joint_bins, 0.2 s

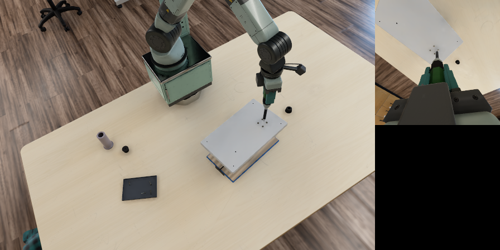R joints -36 28 -20 102 14 51 127, 446 150 293, 2 4 -100, -89 45 0, 32. Camera 894 -322 1084, -53 18 -83, 49 86 -13

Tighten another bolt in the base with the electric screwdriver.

130 133 128 119 129 132 128 1
